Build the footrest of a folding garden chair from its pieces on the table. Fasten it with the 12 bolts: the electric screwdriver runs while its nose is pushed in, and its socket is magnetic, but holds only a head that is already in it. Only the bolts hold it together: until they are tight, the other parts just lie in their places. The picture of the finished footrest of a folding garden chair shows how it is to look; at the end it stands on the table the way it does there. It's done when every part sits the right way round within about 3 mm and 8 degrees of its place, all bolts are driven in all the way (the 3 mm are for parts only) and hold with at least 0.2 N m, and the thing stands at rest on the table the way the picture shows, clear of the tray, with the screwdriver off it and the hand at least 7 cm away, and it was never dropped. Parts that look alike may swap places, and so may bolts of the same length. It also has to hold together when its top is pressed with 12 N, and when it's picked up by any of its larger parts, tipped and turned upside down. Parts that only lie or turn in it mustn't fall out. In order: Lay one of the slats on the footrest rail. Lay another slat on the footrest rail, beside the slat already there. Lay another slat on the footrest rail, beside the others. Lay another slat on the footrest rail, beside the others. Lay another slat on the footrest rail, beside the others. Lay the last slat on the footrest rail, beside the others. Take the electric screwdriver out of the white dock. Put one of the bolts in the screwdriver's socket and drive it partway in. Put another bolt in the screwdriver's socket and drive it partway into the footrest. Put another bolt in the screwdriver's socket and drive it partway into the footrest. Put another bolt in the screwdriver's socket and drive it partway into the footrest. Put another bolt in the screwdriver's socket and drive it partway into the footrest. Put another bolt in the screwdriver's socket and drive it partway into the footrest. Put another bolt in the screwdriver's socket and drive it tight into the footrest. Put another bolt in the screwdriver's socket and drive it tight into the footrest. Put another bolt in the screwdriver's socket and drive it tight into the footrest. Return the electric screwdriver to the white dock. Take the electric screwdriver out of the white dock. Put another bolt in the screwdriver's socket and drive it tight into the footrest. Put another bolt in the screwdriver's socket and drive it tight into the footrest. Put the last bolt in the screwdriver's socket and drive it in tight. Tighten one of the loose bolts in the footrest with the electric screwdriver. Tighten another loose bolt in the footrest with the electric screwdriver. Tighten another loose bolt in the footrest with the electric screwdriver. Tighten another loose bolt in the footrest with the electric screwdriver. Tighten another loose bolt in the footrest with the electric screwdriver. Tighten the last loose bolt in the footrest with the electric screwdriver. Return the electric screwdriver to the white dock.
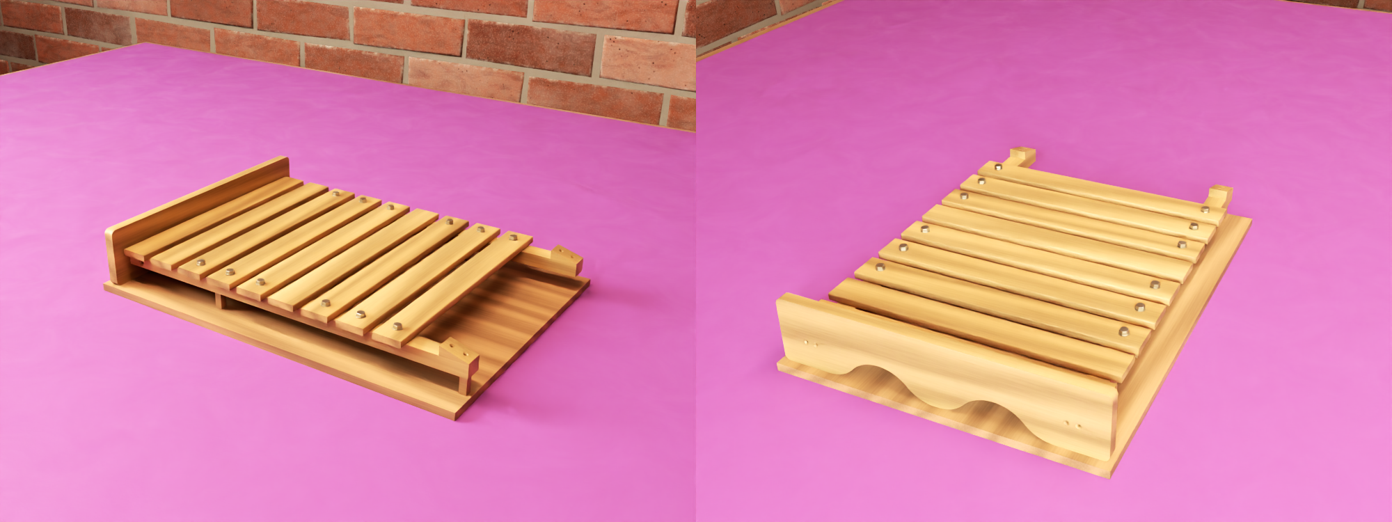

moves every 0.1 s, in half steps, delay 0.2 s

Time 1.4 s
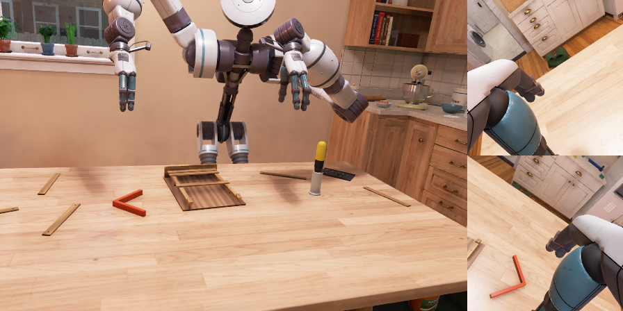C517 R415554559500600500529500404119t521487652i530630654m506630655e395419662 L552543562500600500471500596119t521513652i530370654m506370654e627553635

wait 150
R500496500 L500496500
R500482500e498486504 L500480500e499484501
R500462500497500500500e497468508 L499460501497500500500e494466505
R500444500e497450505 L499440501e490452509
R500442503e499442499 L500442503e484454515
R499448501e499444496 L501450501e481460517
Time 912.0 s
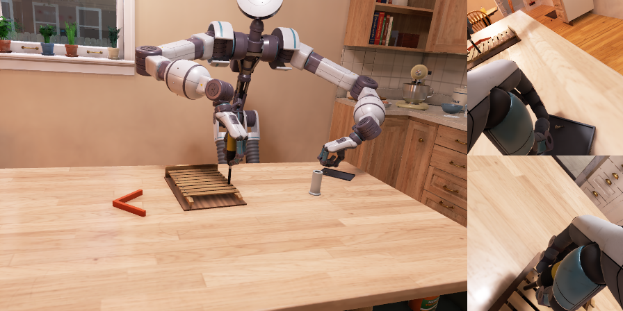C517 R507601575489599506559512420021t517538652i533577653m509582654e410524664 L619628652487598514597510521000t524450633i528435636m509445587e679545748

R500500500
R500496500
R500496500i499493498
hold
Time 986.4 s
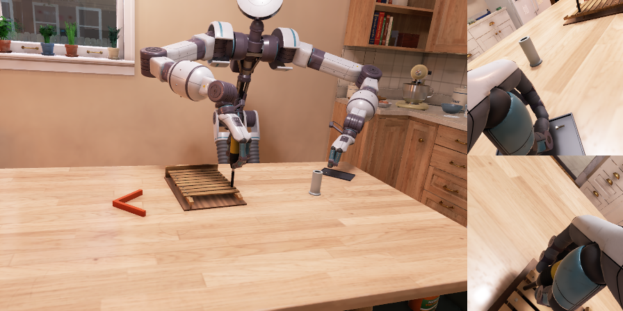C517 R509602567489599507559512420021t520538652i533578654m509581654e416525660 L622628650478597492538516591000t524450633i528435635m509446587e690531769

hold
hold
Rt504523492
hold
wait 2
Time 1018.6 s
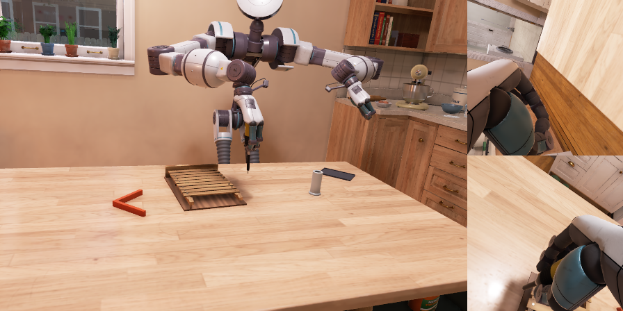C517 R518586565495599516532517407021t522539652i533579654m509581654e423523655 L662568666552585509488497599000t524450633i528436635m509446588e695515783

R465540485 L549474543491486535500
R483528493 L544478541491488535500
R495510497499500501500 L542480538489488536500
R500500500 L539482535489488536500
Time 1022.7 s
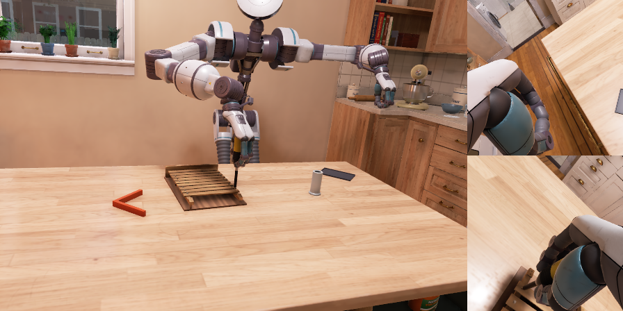C517 R512598560489599508548512413021t521539652i533579654m509581654e422527657 L680559682500600500471500596000t524450633i528436635m509446588e692501821

R500500497500492500500
R502500496500492500500
R502500496500494500500
R500500500500494500500
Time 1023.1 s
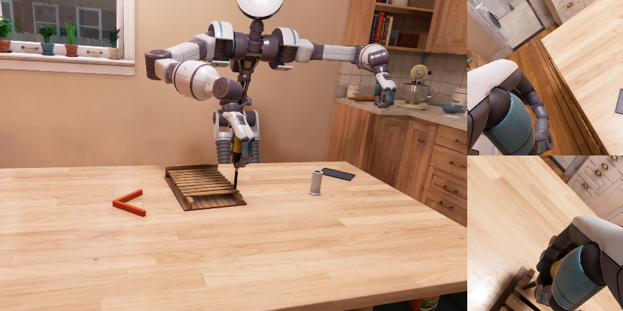C517 R512599560489599508552512416021t521539652i533579654m509581654e422527657 L680559682500600500471500596000t524450633i528436635m509446588e692501821

R499500501500494500500e497494500
R498500504500494500500
R497500505500494500500
R497502505500494500500
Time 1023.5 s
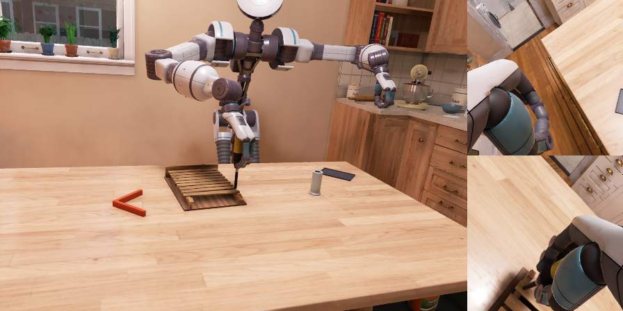C517 R512599560489599507555512418021t521539652i533579654m509581654e422527657 L680559683500600500471500596000t524450633i528436635m509446588e692501821

R498502504500494500500
hold
hold
hold
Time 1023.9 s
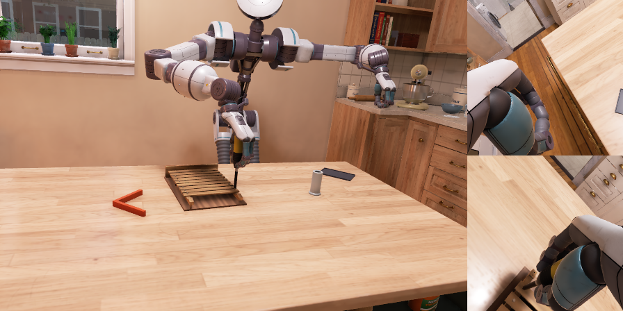C517 R512599561489599506559512420021t521539652i533579654m509581654e421527657 L680559683500600500471500596000t524450633i528436635m509446588e692501821

hold
hold
hold
hold
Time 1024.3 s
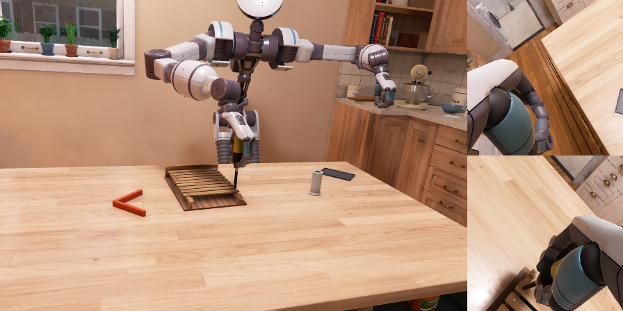C517 R512599561489599506559512420021t521539652i533579654m509581654e421527657 L680559683500600500471500596000t524450633i528436635m509446588e692501821

hold
hold
Rt501522493
hold
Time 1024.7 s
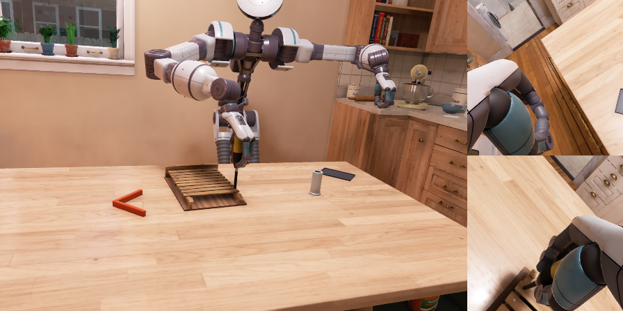C517 R512599561489599506559512420021t521539652i533579654m509581654e421527657 L680559683500600500471500596000t524450633i528436635m509446588e692501821

hold
hold
R500500500
R502500496
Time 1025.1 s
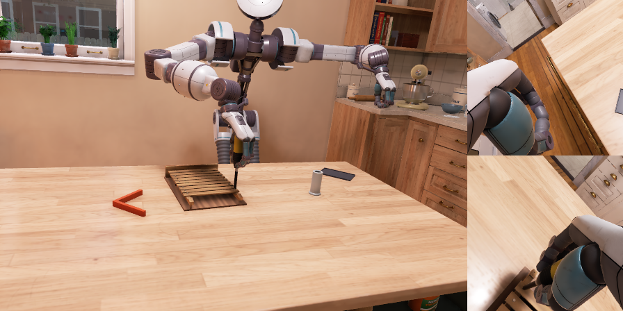C517 R512599561489599506559512420021t521539652i533579654m509581654e421527657 L680559683500600500471500596000t524450633i528436635m509446588e692501821

R502500493
R502500493
R501500499
R500500503
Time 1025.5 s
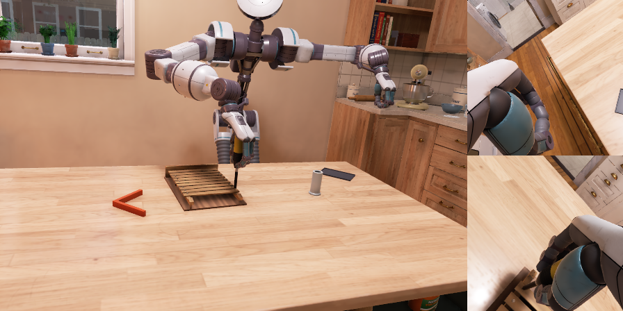C517 R512599560489599507558512420021t521539653i533579654m509581654e422527657 L680559683500600500471500596000t524450633i528436635m509446588e692501821

R497500505
R497500505
R498500504
hold
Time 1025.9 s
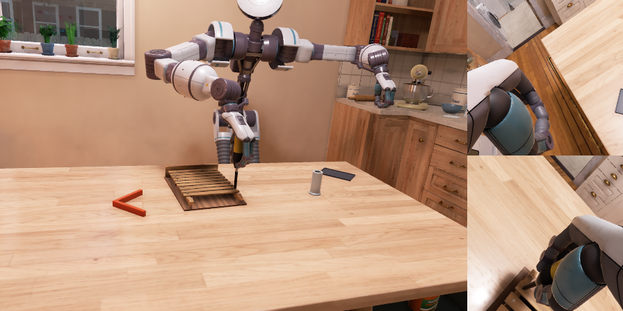C517 R512599561488599507559512420021t521539653i533579654m509581654e421527657 L680559682500600500471500596000t524450633i528436635m509446588e692501821

hold
hold
hold
hold
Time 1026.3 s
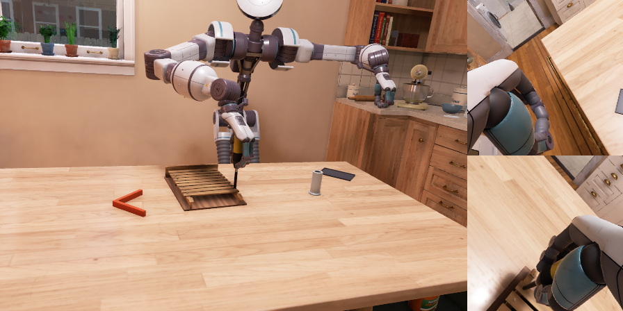C517 R512599561489599507558512420021t521539653i533579654m509581654e421527657 L680559682500600500471500596000t524450633i528436635m509446588e692501821

hold
hold
hold
hold
hold
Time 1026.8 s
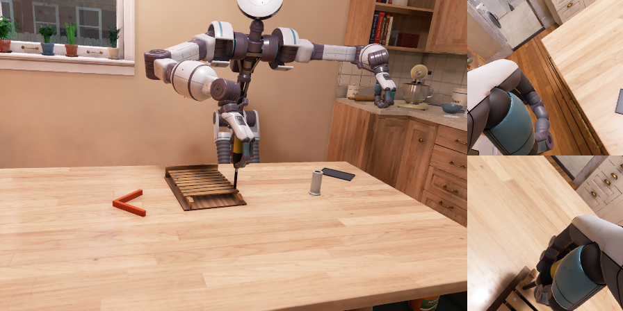C517 R512599561489599507558512420021t521539653i533579654m509581654e421527657 L680559682500600500471500596000t524450633i528436635m509446588e692501821

hold
hold
hold
hold
R501500501
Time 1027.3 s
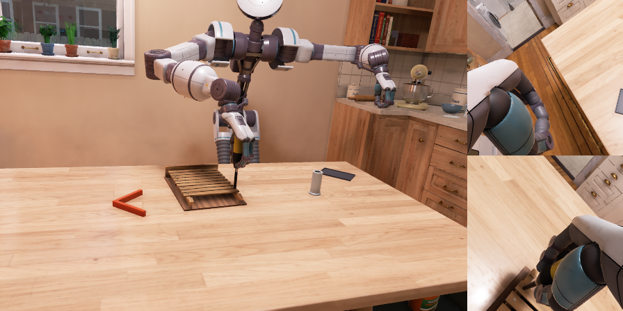C517 R512599561489599507558512420021t521539653i533579654m509581654e421527657 L680559682500600500471500596000t524450633i528436635m509446588e692501821

hold
R501502501
R500502500
hold
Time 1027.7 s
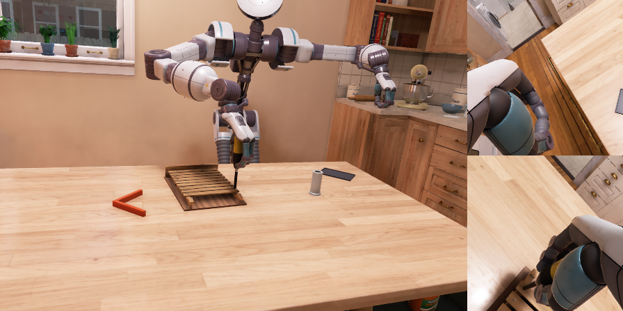C517 R512599561489599507558512420021t521539653i533579654m509581654e421527657 L680559682500600500471500596000t524450633i528436635m509446588e692501821

R500500500
R500500497
R502500496
hold
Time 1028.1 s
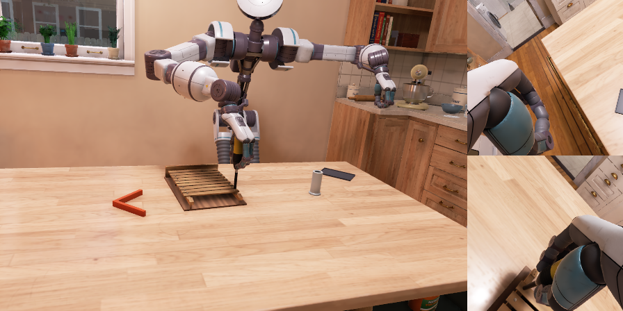C517 R512600561489599507558512420021t521539653i533579654m509581654e422528657 L680559682500600500471500596000t524450633i528436635m509446588e692501821

R501500501
R498500504
hold
R497502505
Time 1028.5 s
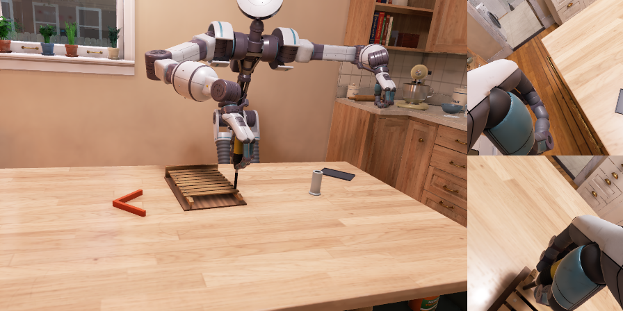C517 R512600561488599507558512420021t521539653i533579654m509581654e422528657 L680560682500600500471500596000t524450633i528436635m509446588e692501821

R497502505
hold
hold
hold
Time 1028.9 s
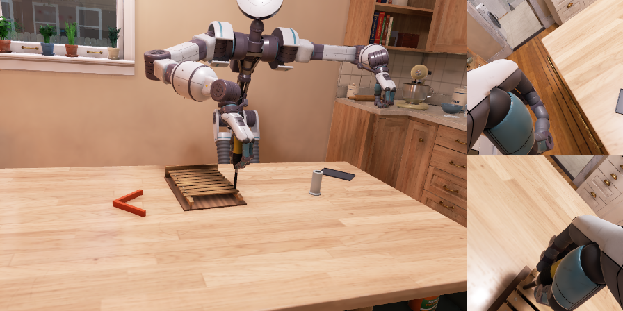C517 R512600561489599506559512420021t521539653i533579654m509581654e421528658 L680559683500600500471500596000t524450633i528436635m509446588e692501821

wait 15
R500502497
R500504494
hold
R500506497
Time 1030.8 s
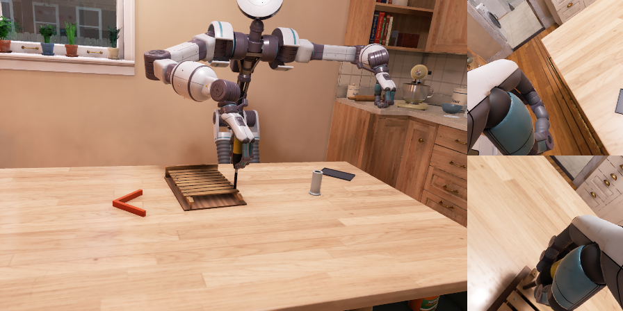C517 R512600561489599506559512420021t521539653i533579654m509581654e421528658 L680559683500600500471500596000t524450633i528436635m509446588e692501821

R501508499
R501510499
R501510499
hold
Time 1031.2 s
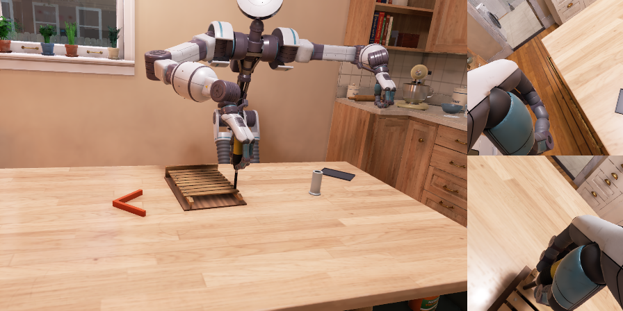C517 R512600561489599507559512420021t521539653i533579654m509581654e422528657 L680559683500600500471500596000t524450633i528436635m509446588e692501821

Rm500487495
hold
hold
hold
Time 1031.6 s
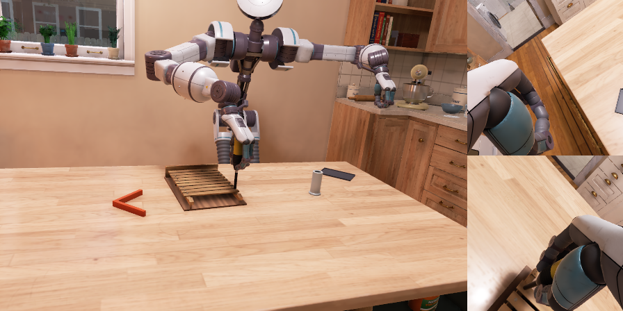C517 R512601561488599507558512420021t521539653i533579654m509581654e422528657 L680559683500600500471500596000t524450633i528436635m509446588e692501821

hold
hold
hold
hold
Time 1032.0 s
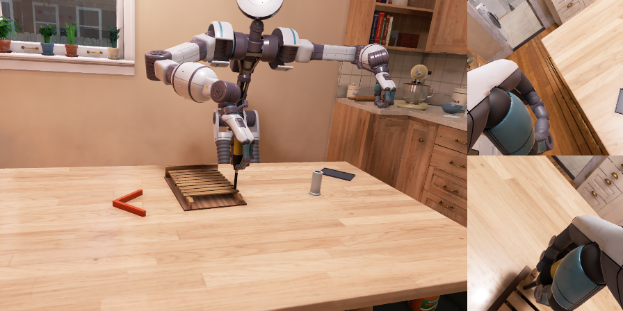C517 R512601561488599507558512420021t521539653i533579654m509581654e422528657 L680559683500600500471500596000t524450633i528436635m509446588e692501821

hold
hold
hold
hold
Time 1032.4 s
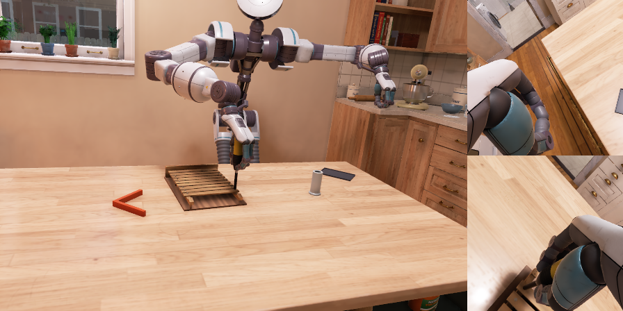C517 R512601561488599507558512420021t521539653i533579654m509581654e422528657 L680559683500600500471500596000t524450633i528436635m509446588e692501821

hold
hold
R499508499
hold
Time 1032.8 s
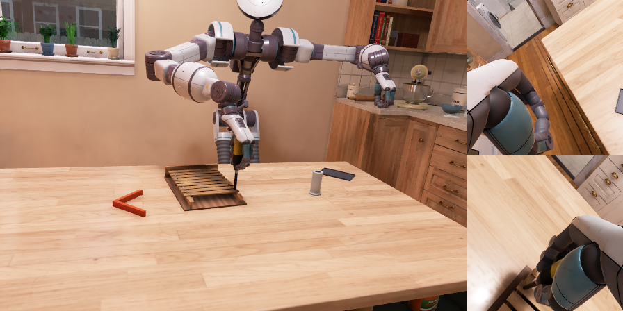C517 R512601561488599507558512420021t521539653i533579654m509581654e422528657 L680559683500600500471500596000t524450633i528436635m509446588e692501821

hold
R500506500
hold
hold
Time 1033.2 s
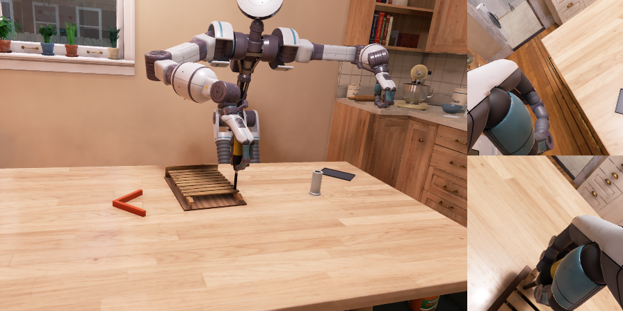C517 R512601561489599507559512420021t521539653i533579654m509581654e422528657 L680559683500600500471500596000t524450633i528436635m509446588e692501821

R500508500
hold
hold
hold
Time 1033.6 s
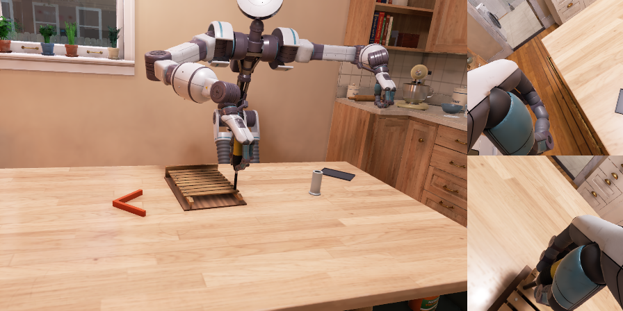C517 R512601561489599507559512420021t521539653i533579654m509581654e422529657 L680559683500600500471500596000t524450633i528436635m509446588e692501821

hold
hold
R500506497
hold
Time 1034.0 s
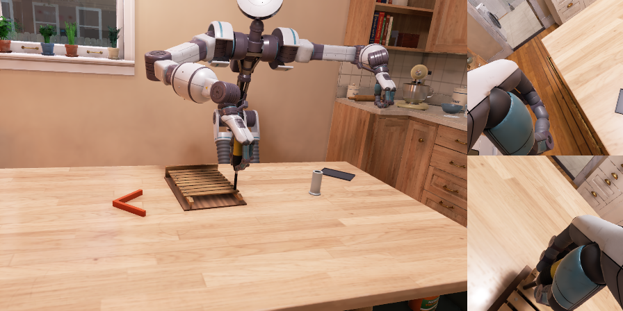C517 R512601561489599506559512420021t521539653i533579654m509581654e422529657 L680559683500600500471500596000t524450633i528436635m509446588e692501821

hold
R500506500
hold
hold
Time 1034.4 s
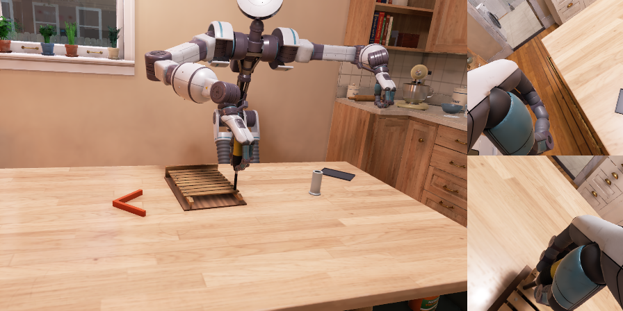C517 R512601561489599507559512420021t521539653i533579654m509581654e422529657 L680559683500600500471500596000t524450633i528436635m509446588e692501821

hold
hold
R500506500
hold
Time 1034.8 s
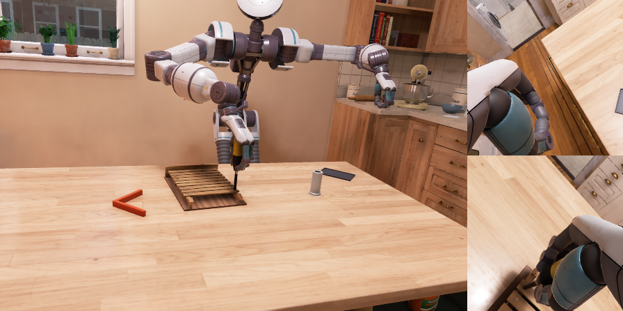C517 R512602561489599507559512420021t521539653i533579654m509581654e422529657 L680559683500600500471500596000t524450633i528436635m509446588e692501821

R500508497t508523492i499495498
Rt509523492
Ri499494498
Ri499493498
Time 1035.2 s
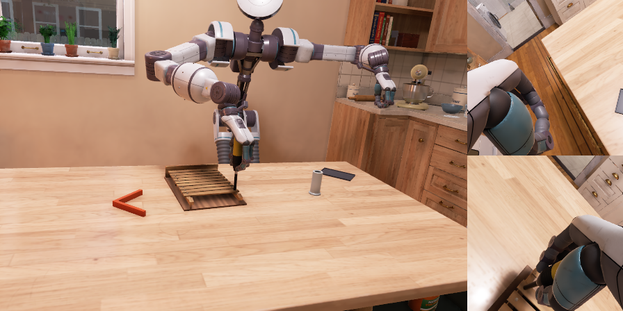C517 R512602561489599507559512420021t520539652i533578654m510582654e422529657 L680559683500600500471500596000t524450633i528436635m509446588e692501821

hold
hold
hold
hold
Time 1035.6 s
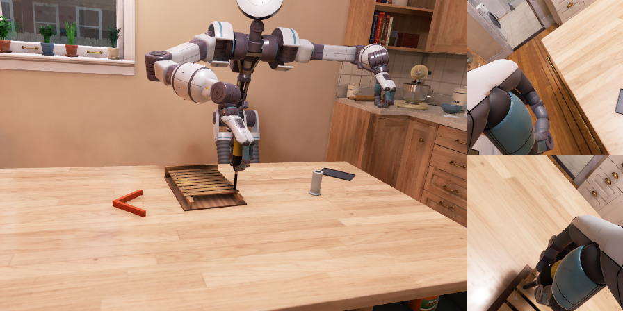C517 R512602561488599507559512420021t521539652i534579654m510582654e422529657 L680559683500600500471500596000t524450633i528436635m509446588e692501821

hold
hold
hold
hold
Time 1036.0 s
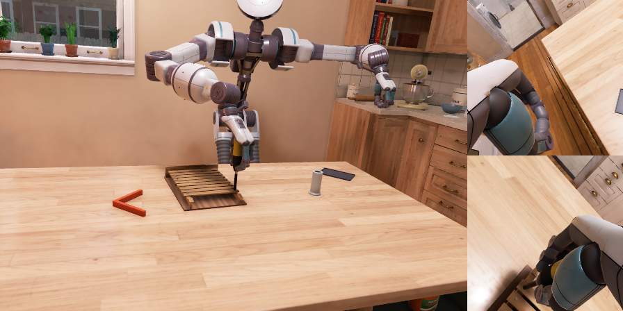C517 R512602561488599507558512420021t521539652i534579654m510582654e422529657 L680559683500600500471500596000t524450633i528436635m509446588e692501821

hold
R501502501t505523493
R501498501
R500496500
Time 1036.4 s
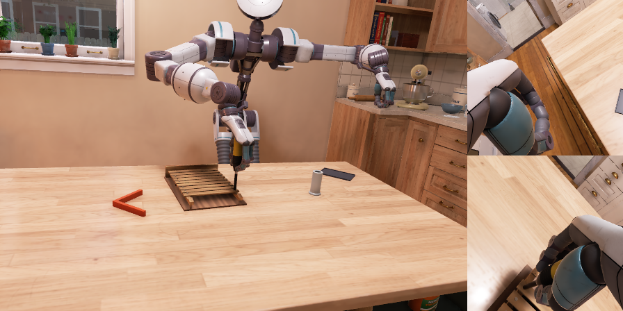C517 R512602561488599507558512420021t521539652i534579654m510582654e422529657 L680559683500600500471500596000t524450633i528436635m509446588e692501821

R501496499
R503496500
Ri498492497
hold
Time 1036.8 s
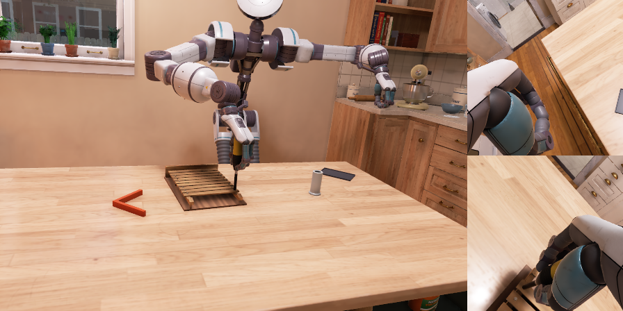C517 R512601561488599507558512420021t521539653i534579654m509582654e422528657 L680559682500600500471500596000t524450633i528436635m509446588e692501821

hold
hold
hold
hold
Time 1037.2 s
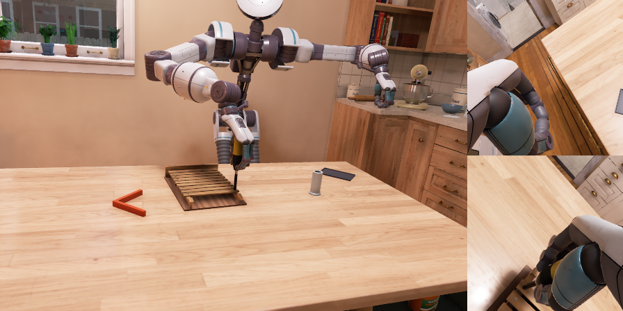C517 R512601561488599507558512420021t521539653i533579654m509582654e422528657 L680559682500600500471500596000t524450633i528436635m509446588e692501821

hold
hold
hold
hold
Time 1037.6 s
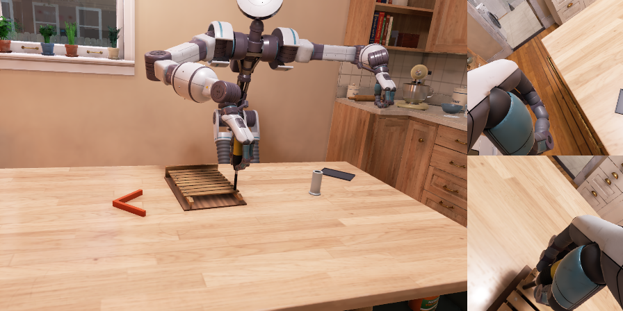C517 R512601561488599507558513420021t522539653i533579654m509582654e422528657 L680559682500600500471500596000t524450633i528436635m509446588e692501821

hold
hold
hold
hold
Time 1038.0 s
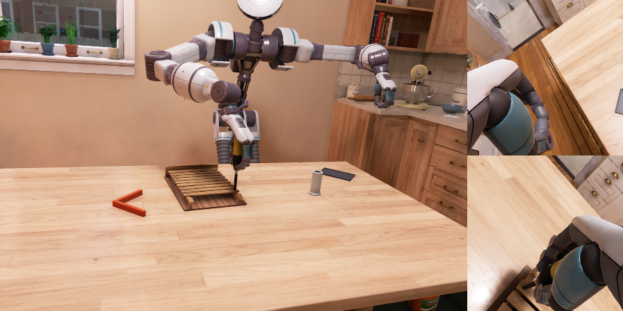C517 R512601561488599507558513420021t522539653i533579654m509582654e422528657 L680559682500600500471500596000t524450633i528436635m509446588e692501821

hold
hold
Rt505523492
hold
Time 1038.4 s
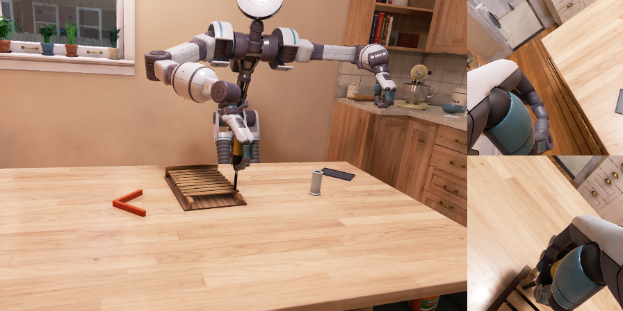C517 R512601561488599507558513420021t522539653i533579654m509582654e422528657 L680559682500600500471500596000t524450633i528436635m509446588e692501821

hold
hold
hold
hold
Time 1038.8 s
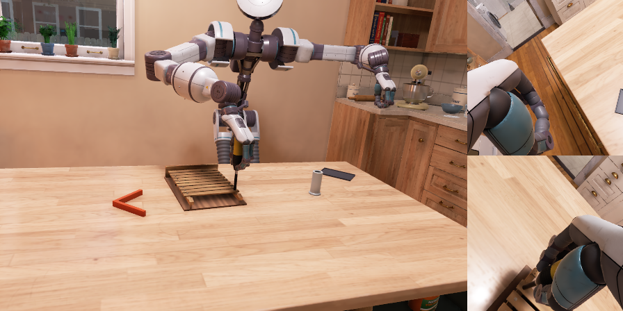C517 R512601561488599507558513420021t522539653i533579654m509582654e422528657 L680559682500600500471500596000t524450633i528436635m509446588e692501821

hold
hold
hold
Ri499492498
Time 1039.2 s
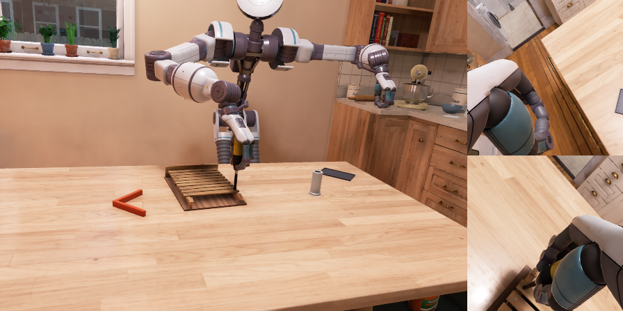C517 R512601561488599507558513420021t522539653i533579654m509582654e422528657 L680559682500600500471500596000t524450633i528436635m509446588e692501821

hold
hold
hold
hold
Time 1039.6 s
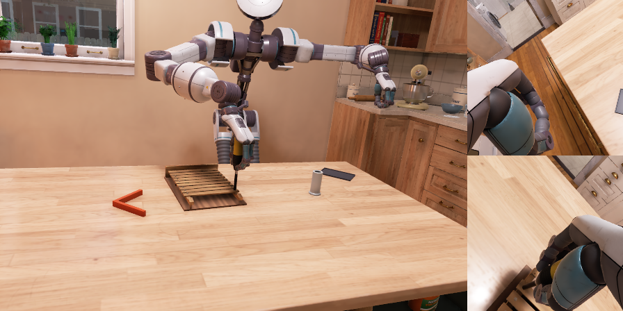C517 R512601561488599507558513420021t522539653i533579654m509582654e422528657 L680559682500600500471500596000t524450633i528436635m509446588e692501821

hold
hold
hold
hold
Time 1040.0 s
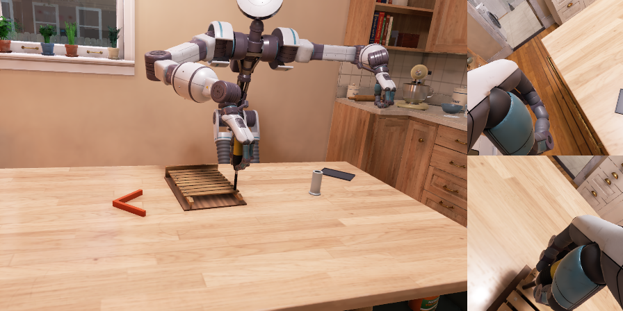C517 R512601561488599507558513420021t522539653i534579654m509582654e422528657 L680559682500600500471500596000t524450633i528436635m509446588e692501821

hold
hold
Rt504523492
hold
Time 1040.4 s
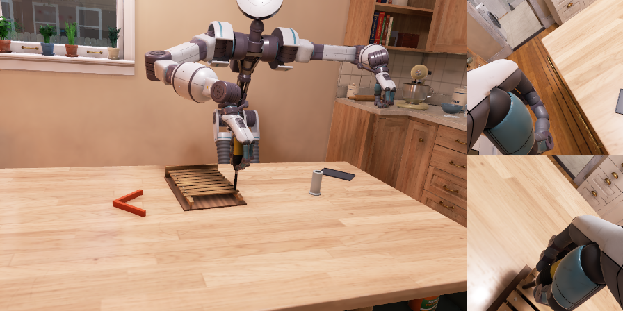C517 R512601561488599507558513420021t522539653i534579654m509582654e422528657 L680559682500600500471500596000t524450633i528436635m509446588e692501821

hold
hold
hold
hold
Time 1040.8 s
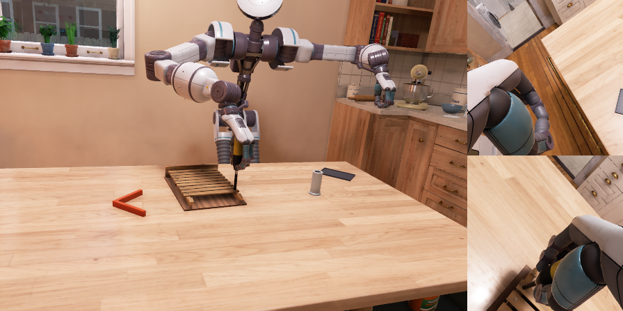C517 R512601561488599507558513420021t522539653i534579654m509582654e422528657 L680559682500600500471500596000t524450633i528436635m509446588e692501821

hold
hold
hold
hold
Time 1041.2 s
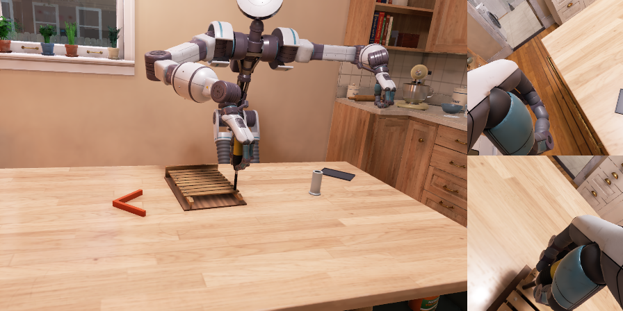C517 R512601561488599507558513420021t522539653i534579654m509582654e422528657 L680559682500600500471500596000t524450633i528436635m509446588e692501821

hold
hold
hold
hold
